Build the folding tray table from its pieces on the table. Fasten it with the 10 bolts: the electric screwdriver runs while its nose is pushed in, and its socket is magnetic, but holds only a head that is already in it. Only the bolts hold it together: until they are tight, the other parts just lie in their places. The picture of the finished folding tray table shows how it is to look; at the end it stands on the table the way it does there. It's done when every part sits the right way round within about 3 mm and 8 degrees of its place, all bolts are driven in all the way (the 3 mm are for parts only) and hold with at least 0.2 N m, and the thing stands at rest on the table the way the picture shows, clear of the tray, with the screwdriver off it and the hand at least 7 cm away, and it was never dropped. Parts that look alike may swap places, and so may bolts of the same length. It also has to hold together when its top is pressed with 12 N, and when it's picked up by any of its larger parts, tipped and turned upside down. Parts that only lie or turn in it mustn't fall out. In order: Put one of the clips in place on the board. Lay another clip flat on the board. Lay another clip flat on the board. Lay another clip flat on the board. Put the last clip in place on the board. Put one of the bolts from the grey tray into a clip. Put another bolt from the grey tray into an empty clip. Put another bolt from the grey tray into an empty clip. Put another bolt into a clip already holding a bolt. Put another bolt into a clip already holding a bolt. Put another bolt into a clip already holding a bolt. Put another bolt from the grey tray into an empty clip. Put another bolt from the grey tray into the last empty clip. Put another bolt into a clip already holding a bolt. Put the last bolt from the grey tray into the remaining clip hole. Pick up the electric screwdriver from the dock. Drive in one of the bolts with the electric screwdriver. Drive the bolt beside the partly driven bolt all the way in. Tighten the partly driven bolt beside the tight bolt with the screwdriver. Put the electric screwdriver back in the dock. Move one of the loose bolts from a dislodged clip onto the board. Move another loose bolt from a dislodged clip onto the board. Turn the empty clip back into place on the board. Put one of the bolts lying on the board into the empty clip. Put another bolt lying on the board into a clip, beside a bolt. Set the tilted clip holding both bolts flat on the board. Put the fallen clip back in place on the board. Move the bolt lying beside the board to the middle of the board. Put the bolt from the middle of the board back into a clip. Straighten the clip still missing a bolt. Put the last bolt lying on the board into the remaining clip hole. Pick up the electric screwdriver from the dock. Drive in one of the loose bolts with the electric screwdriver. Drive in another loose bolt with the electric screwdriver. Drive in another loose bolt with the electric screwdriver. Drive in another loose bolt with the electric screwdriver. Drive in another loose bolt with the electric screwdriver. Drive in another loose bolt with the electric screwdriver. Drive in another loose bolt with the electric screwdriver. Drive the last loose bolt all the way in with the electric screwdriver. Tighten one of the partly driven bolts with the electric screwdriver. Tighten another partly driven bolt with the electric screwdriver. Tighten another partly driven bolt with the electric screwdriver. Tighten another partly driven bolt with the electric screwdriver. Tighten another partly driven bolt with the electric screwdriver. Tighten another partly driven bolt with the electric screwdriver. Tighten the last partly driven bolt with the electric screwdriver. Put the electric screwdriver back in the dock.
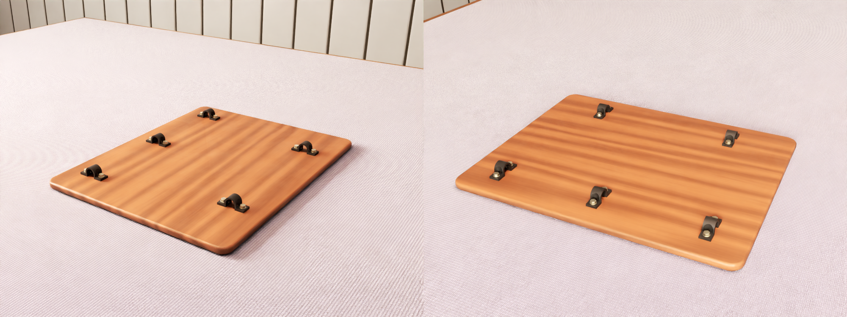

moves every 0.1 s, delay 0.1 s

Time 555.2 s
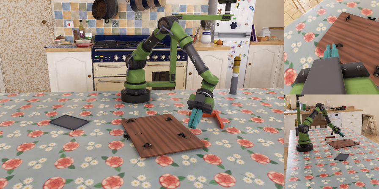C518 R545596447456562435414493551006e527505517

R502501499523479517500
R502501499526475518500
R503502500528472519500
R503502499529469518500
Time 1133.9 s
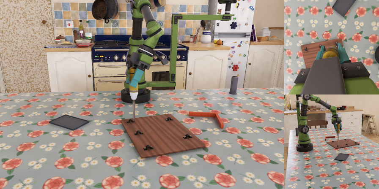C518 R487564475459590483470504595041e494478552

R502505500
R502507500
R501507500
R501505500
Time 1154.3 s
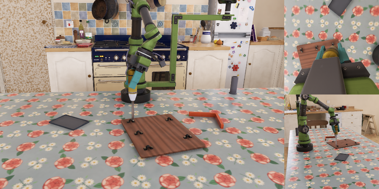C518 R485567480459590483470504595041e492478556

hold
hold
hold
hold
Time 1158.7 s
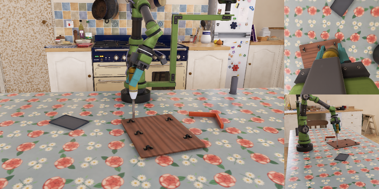C518 R487564476459590483470504595041e494478553

hold
hold
hold
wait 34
R501500498502500502500
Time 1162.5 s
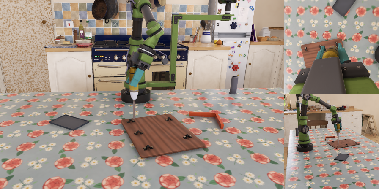C518 R487563475459590483470504595041e494478552

R503502495506500504500
R505503493509500505500
R505504492510500505500
R505503493509500504500
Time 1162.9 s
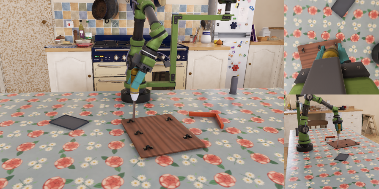C518 R488565472454588492470493595041e497479546

R503502496505500503500
R501502498502500501500
R500502500
hold
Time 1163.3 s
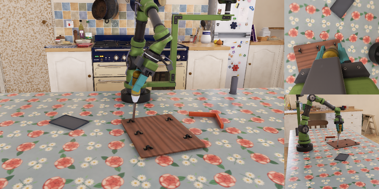C518 R489566471451587498470485594041e501482540

R500500501
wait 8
R500500500
R500501500
hold
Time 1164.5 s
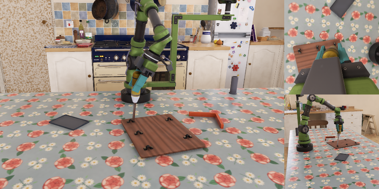C518 R489567471451587498470485594041e501482540

R500501500
hold
R500502500
hold
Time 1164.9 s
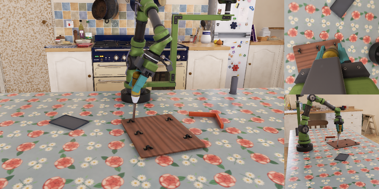C518 R489567471451587498470485594041e501482539

hold
hold
R500501501500500500500
hold
hold
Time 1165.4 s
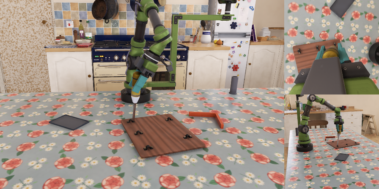C518 R489567471451587498470485594041e501482539

hold
hold
hold
hold
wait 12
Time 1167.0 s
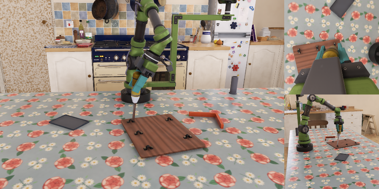C518 R489567471451587499470485594041e501482539

hold
hold
hold
hold
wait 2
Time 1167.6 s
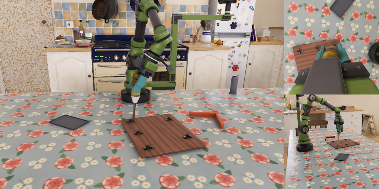C518 R489567471451587499470485594041e501482539

hold
hold
hold
hold
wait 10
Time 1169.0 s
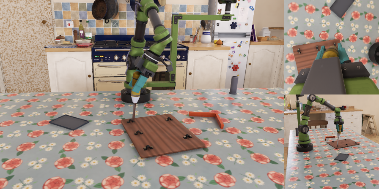C518 R489567471451587499470485594041e501482539

hold
hold
R500500500
hold
R500499499
R501498499
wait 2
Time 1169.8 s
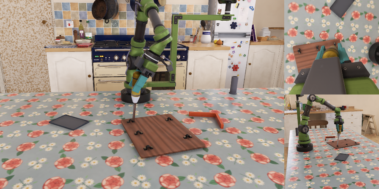C518 R490567471451587499470485594041e501482539

R500499500
R500500500
hold
R500500500
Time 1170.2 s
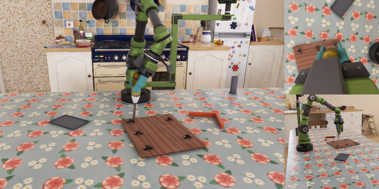C518 R490567471451587498470485594041e501482539

R500501500
hold
hold
hold
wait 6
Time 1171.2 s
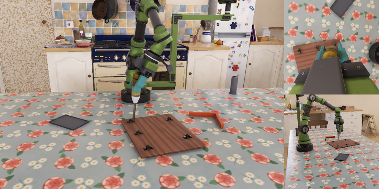C518 R490567471451587498470485594041e501482539

hold
hold
hold
hold
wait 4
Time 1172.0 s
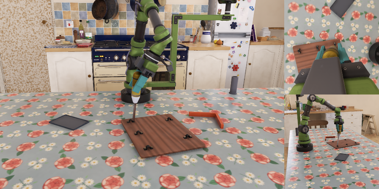C518 R490567471451587499470485594041e501482539

hold
hold
hold
hold
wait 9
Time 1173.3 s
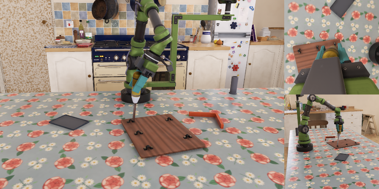C518 R490567471451587499470485594041e501482539

hold
hold
hold
hold
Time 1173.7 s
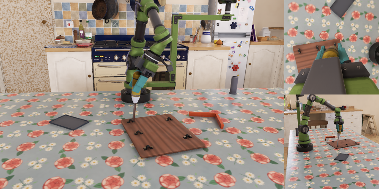C518 R490567471451587499470485594041e501482539

hold
hold
hold
hold
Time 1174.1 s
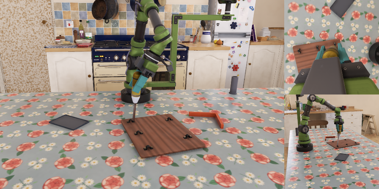C518 R490567471451587499470485594041e501482539

hold
hold
hold
hold
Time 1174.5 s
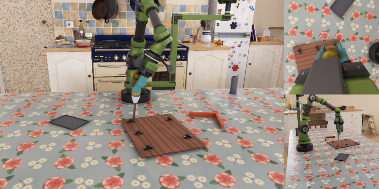C518 R490567471451587499470485594041e501482539

hold
hold
hold
hold
